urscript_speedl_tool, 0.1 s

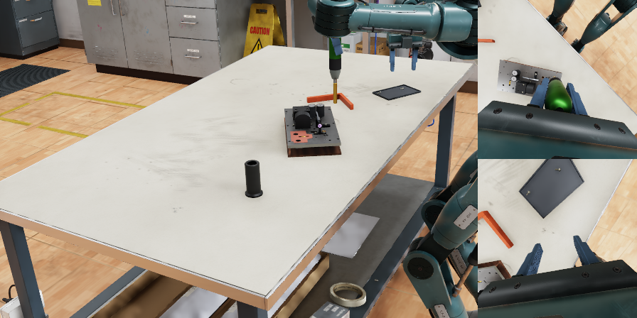R 520 644 2049, -1 100 0, 100 1 -1, 61. L 245 466 1696, 26 97 -1, -3 0 -100, 34. Base. Camera 776, -3 42 91, 100 7 0

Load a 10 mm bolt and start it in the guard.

speedl(in_tool([0.000, 0.000, 0.000, 0.00, 0.00, 0.00]), a=5) # right
rq_move(113) # right
speedl(in_tool([0.000, 0.000, 0.000, 0.00, 0.00, 0.00]), a=5) # left
rq_move(255) # left
set_base([0.000, -0.062, 0.00])
